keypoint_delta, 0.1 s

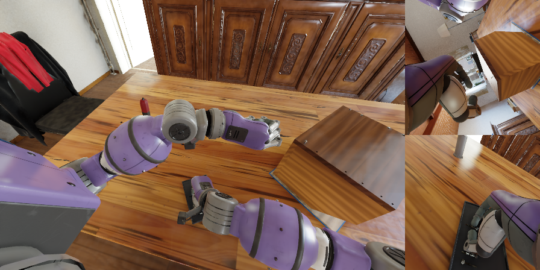R -29 557 221, -21 98 2, -12 -5 99, 4, tips 17 30 105, 19 55 107, 6 44 67, -10 41 60. L 162 278 290, 71 23 66, -68 0 73, 8, tips 17 -30 106, 18 -64 107, 6 -43 75, -10 -40 66. Base. Head 29 47. Camera 555, 0 73 68, 100 0 0

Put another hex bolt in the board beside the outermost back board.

R500502500500499505501500496t500501501i500499500m500500501r500500500 L500500500503500497497500504t500500500i499501500m500500500r500500500 B500500500
